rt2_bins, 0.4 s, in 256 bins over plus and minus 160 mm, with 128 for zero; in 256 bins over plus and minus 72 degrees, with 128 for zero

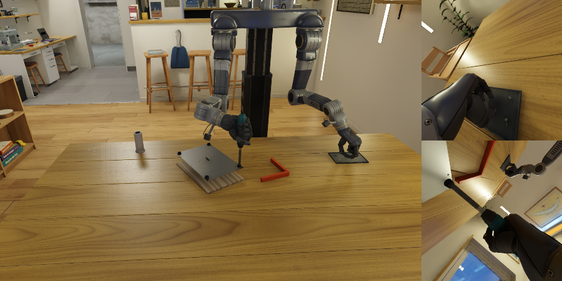R 628 -168 206, 96 26 -11, -28 94 -20, 0, tips 35 64 103, 20 38 68, 6 36 69, -9 32 65, -21 30 63. L 443 328 10, 1 0 -100, -77 -63 0, 0, tips 18 -40 106, 19 -53 108, 7 -45 64, -10 -42 57, -22 -41 52. Base. Camera 1568 -333 677, -90 3 -44, 4 100 -2

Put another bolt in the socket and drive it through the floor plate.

0 128 128 128 128 128 128 255 128 128 128 128 128 129 128 128 128 128 128 128 128 128 128 137 72 128 128 128 180 255 128 128 128 128 128 128 128 128 128 128 128 128 128 128 128 128 128 128
